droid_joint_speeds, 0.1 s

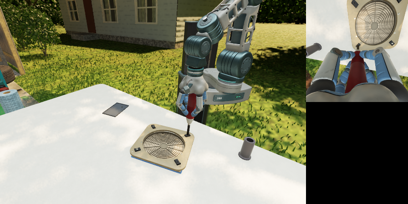R joints 5 63 -5 139 -1 47 106, 319 -234 166, 0 2 -100, -99 -12 -1, 27, tips 0 -21 156, 23 0 156, 0 25 156, -23 0 157. Torso joints 585. Base. Camera 879 -498 523, -87 15 -47, 17 98 0

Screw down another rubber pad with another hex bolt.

[0.00, 0.00, 0.00, 0.00, 0.00, 0.00, 0.00, 0.92, 0.000, 0.000, 0.000, 0.011, 0.000, 0.010, 0.000, 0.000, 0.000, 0.000, 0.000, 0.000, 0.000, 0.000, 0.000, 0.00]
